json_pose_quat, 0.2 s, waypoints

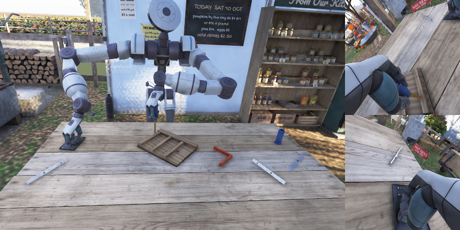R 588 -561 3, 1 6 -100, 78 -62 -3, 0, tips 24 50 133, 28 66 135, 9 53 86. L 525 -60 169, -1 17 -98, -91 41 8, 22, tips 21 -30 153, 33 -74 154, 10 -72 155. Base. Camera 1712 -74 750, -90 10 -43, 8 100 5
{"right": {"position": [0.588, -0.561, 0.003], "rotation": [0.027, -0.900, -0.434, -0.016], "gripper": 0.000, "thumb": [0.024, 0.050, 0.133], "index": [0.028, 0.066, 0.135], "middle": [0.009, 0.053, 0.086]}, "left": {"position": [0.525, -0.060, 0.169], "rotation": [0.043, -0.536, 0.840, 0.076], "gripper": 0.022, "thumb": [0.021, -0.030, 0.153], "index": [0.033, -0.074, 0.154], "middle": [0.010, -0.072, 0.155]}, "base": [0.000, 0.000, 0.000]}

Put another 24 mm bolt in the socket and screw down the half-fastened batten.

{"right": {"position": [0.588, -0.562, 0.005], "rotation": [0.027, -0.899, -0.437, -0.015], "thumb": [0.024, 0.052, 0.132], "index": [0.028, 0.065, 0.134], "middle": [0.009, 0.054, 0.083]}, "left": {"position": [0.525, -0.061, 0.170], "rotation": [0.043, -0.538, 0.838, 0.077], "gripper": 0.006, "thumb": [0.023, -0.056, 0.146], "index": [0.030, -0.059, 0.149], "middle": [0.008, -0.061, 0.150]}, "base": [0.001, 0.000, 0.000]}
